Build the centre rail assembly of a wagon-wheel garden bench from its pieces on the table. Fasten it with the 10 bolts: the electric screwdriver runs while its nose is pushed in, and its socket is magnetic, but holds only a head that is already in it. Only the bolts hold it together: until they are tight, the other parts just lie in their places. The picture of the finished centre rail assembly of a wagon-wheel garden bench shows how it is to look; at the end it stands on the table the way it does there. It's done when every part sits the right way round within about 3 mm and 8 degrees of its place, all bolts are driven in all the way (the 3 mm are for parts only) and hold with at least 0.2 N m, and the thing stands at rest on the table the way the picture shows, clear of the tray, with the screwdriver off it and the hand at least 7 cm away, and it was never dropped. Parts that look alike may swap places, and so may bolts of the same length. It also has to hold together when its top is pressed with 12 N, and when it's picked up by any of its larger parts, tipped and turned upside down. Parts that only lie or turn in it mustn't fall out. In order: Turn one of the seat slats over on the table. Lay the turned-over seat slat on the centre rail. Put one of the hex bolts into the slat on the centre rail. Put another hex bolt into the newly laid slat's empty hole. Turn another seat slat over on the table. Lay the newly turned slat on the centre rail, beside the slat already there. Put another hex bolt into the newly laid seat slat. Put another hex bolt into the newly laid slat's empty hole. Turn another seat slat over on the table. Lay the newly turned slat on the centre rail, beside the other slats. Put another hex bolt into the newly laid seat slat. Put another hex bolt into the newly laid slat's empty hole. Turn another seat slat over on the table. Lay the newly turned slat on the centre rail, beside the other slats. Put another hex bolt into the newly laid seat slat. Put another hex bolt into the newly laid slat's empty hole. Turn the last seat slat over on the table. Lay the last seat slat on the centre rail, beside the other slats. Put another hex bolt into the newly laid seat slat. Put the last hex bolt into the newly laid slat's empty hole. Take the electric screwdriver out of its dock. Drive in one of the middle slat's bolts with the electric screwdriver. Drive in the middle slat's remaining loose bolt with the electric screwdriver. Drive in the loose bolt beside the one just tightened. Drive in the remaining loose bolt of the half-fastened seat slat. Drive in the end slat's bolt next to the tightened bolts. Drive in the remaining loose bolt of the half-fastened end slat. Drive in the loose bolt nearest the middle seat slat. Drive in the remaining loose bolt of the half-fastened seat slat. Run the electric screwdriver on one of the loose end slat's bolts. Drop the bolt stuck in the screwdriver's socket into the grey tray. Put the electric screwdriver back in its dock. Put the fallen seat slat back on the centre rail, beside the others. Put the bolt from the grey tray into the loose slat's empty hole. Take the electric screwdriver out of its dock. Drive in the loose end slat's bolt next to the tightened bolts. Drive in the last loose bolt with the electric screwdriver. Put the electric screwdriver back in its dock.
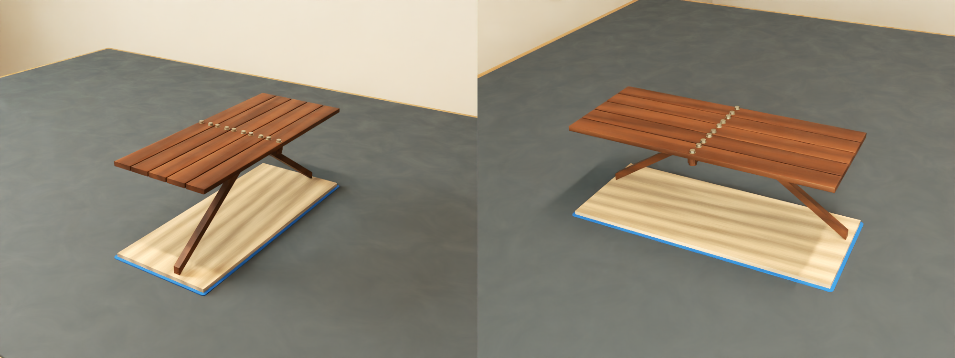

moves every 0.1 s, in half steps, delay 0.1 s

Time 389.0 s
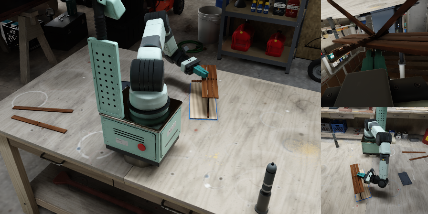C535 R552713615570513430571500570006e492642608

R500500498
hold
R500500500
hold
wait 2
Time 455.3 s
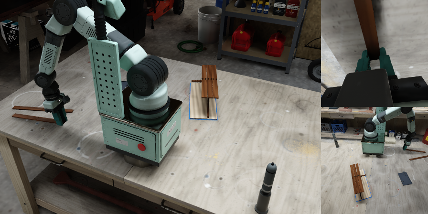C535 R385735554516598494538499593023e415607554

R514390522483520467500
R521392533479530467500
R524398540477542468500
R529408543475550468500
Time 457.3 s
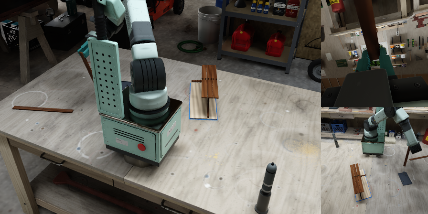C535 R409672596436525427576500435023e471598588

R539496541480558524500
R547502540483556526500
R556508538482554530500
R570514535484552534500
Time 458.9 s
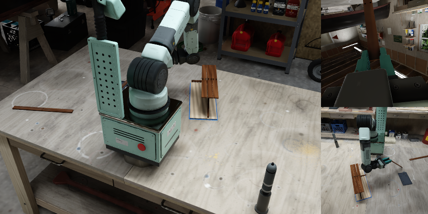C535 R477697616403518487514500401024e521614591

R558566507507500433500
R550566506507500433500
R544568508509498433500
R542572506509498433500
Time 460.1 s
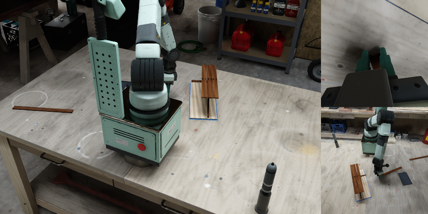C535 R502744620493600498514499401024e487609597

R502530498502500487500
hold
R500504500502498498500
hold
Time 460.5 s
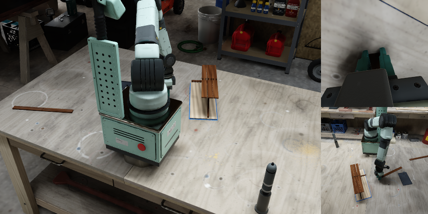C535 R502750619500600499514499401023e483614599

hold
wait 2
R498500500500500500514
hold
R500500500
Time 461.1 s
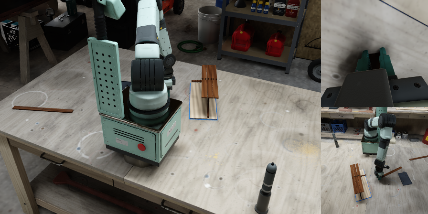C535 R502750619500600500514500401023e485614599

hold
R500500500
R492498500
R481496498
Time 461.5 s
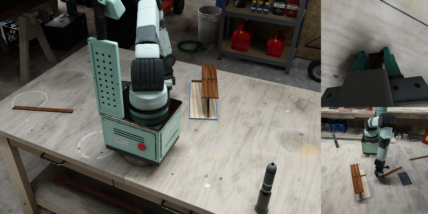C535 R502750619500600500514500401037e484614599

R462496495
R446498494
R427498494
R415498494
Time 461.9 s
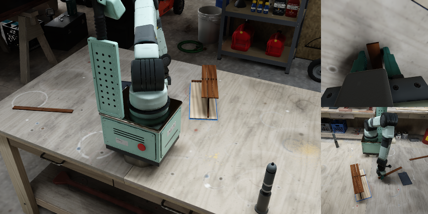C535 R493749618500600500514500401037e477612598

R419498492
R435498490
R458498492
R475500495
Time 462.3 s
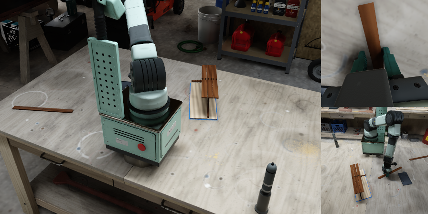C535 R479749617500600500514500401037e467612596

hold
hold
hold
hold
hold
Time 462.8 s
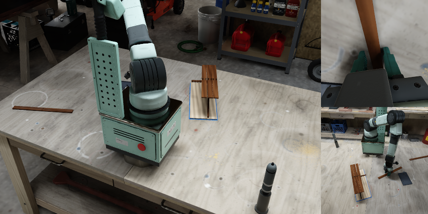C535 R476749616500600500514500401037e465612596

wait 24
R502502500
hold
R502504498
R500506498
R500506498
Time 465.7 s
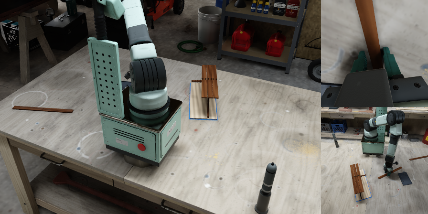C535 R476749616500600500514500401037e466612596

R500506500
R500506500
R500500500
hold
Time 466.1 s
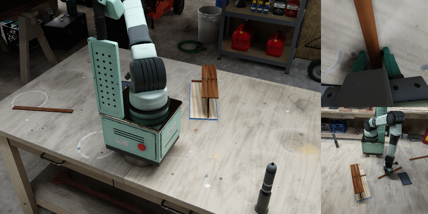C535 R476750616500600500514500401037e466613596

hold
hold
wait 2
R500498500
R500496500
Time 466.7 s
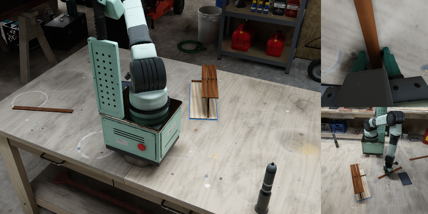C535 R476750616500600500514500401037e466612596

R500494500500500500463
hold
hold
hold
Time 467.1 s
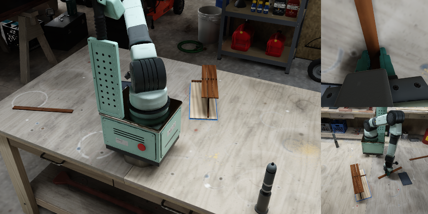C535 R476749616500600500514500401024e466612596

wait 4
R500498502
R498496500
R498488500
R498482500
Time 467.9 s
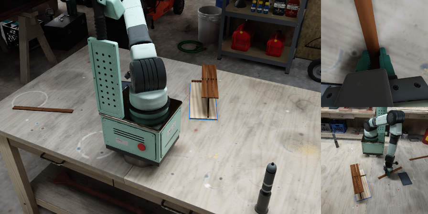C535 R476749616500600500514500401023e465612596

R500476500
R500474498
R500478500
hold
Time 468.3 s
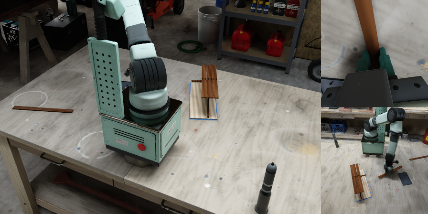C535 R476743616500600500514500401023e463607592

hold
hold
hold
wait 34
R500492500
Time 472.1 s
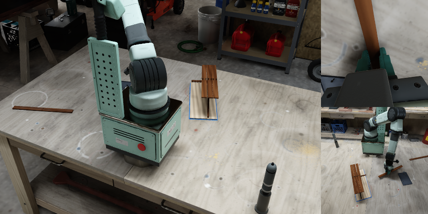C535 R476743616500600500514500401023e463607592

R500484502500498500500
R511470506501492496500
R525458511502484491500
R545448520506470487500
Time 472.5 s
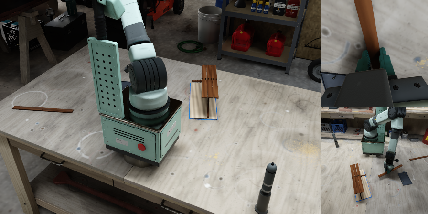C535 R478737617503600501520500402023e460603589

R562444526509458482500
R577442530513450481500
R585444528513446485500
R589444525513444491500
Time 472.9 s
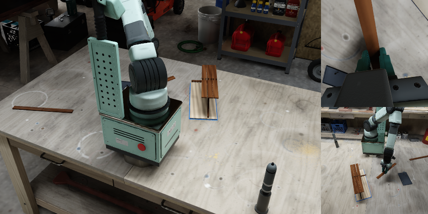C535 R491727622512599510547503412023e463597585

R590442521511444494500
R589446517506442499500
R590452513500440500500
R593460508494440501500
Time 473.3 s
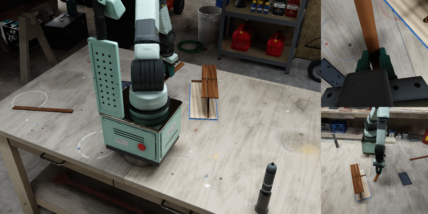C535 R509716626508598520579506439023e485587580

R595468504488440500500
R588480501485446499500
R582488500485450497500
R561502498489460496500
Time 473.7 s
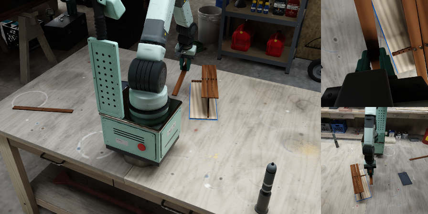C535 R528710627501599514597502475023e503586575

R545514499491472498500
R524520499496484499500
R506518501
R500512498
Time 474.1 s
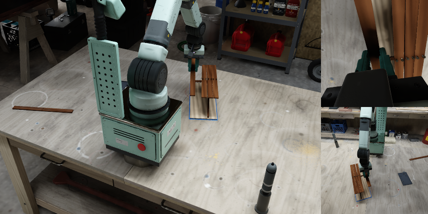C535 R536712627500600509600500493023e511590577

hold
R500500500
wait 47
R504502501
R511506502
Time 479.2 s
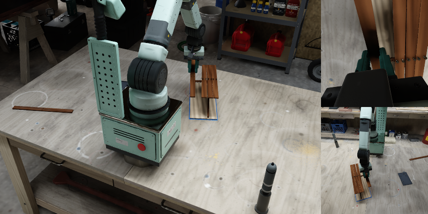C535 R536713627501600509600500493023e511591577

R517510503
R523512504
R527514505500502498500
R527514505
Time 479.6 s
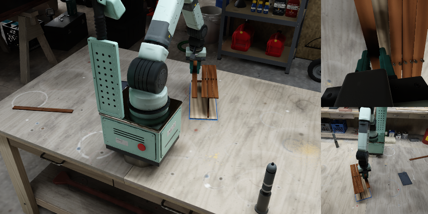C535 R539715628500600509600500493023e513593578

R521512502
R515508501
hold
hold
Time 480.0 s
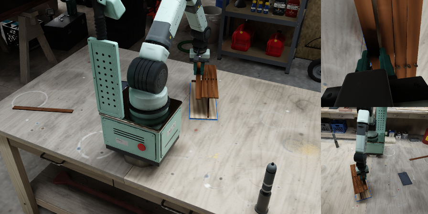C535 R543718628501600509600499492023e516595580

hold
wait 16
R502500500
hold
R502500500502500500500
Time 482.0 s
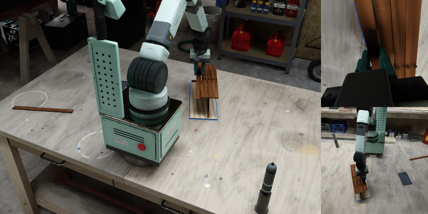C535 R544718628501600509600499492023e516595580

hold
R500500500
hold
hold
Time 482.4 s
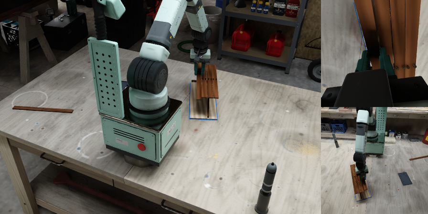C535 R544718628502599510600499492023e516595579

R500502500
hold
R500502502
R500502500
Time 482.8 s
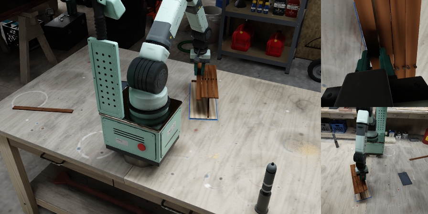C535 R544718628502599510600499492023e516595580

hold
R500504498
R500500500
hold
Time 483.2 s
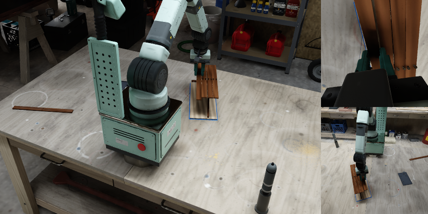C535 R544719628502600510600499492023e516596580

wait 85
R500500500500500500515
R500500500500500500508
hold
hold
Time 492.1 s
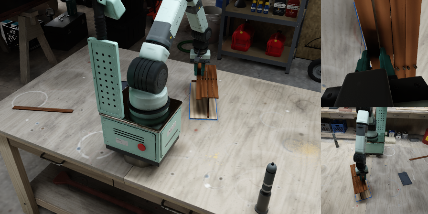C535 R544718628502599510600499492030e516596580

hold
hold
R500498500
R500490500
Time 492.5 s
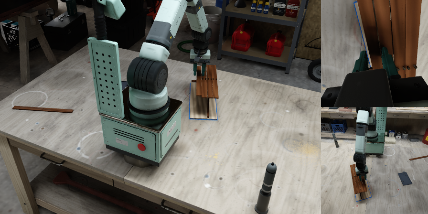C535 R544718628502599510600499492031e516596580

R498482502
R485470507498508500500
R470466512496520503500
R445478523495538503500
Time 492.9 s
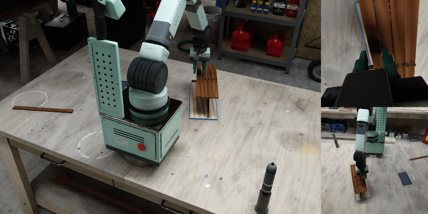C535 R543715629502600509600499490031e514594579

R425496531493552504500
R407512537491560506500
R404520539491562508500
R403526537491564508500
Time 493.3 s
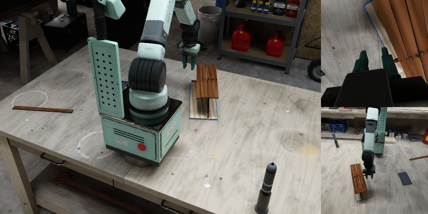C535 R526714636500600503588501452031e497596586

R407526535493564505500
R404526531493564505500
R408526528495564505479
R408524528495564505500
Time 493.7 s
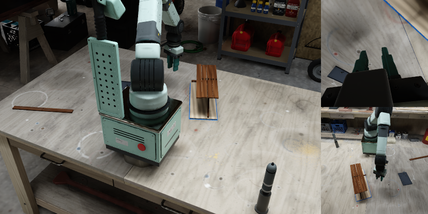C535 R506719642497600499558501418031e483602592

R405524525493564505500
R406526521495562505500
R403528517495564505500
R407528516497564505500
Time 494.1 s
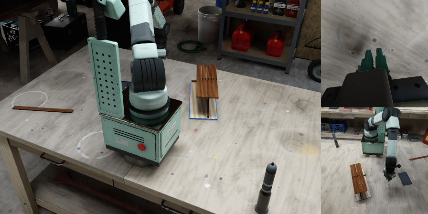C535 R489723647493600497521498402010e473607595

R407532512499566504500
R411536505498564500500
R418538498499562496500
R425540490500562492500
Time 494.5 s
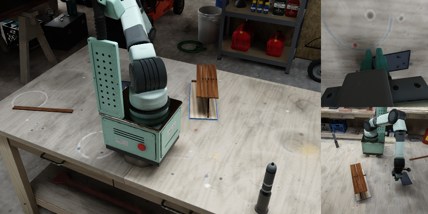C535 R470730649490599499475496403010e460613595

R438540486500558490500
R451540487498546492500e429540483
R461542489499536494500
R478534494499520496500
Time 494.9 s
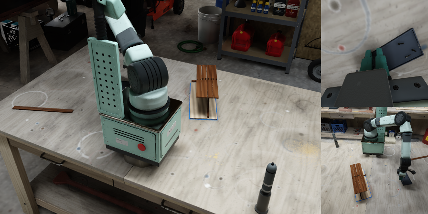C535 R456738647496600501439499421010e444620592

R492524500500508498500
R500512502
hold
hold
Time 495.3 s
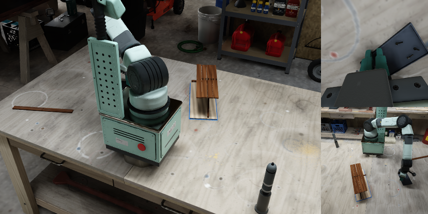C535 R454744646498600501432499427010e440625592

hold
R500500500
hold
hold
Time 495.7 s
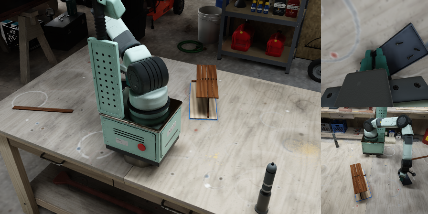C535 R454744646498600501432499427010e440625592

hold
hold
hold
hold
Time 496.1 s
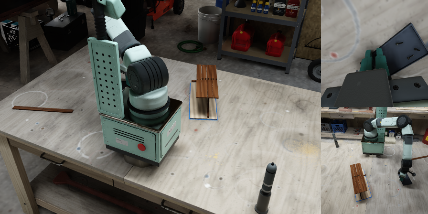C535 R454744646498600501432499427010e440625592

hold
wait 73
R496500503
R493500507500502500500
R492500510
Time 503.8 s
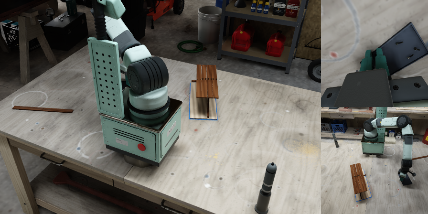C535 R453744647498600501431499427010e440626592

R492502510502502500500
R491502508502502500500
R491502506500502500500
R491502508500502500500
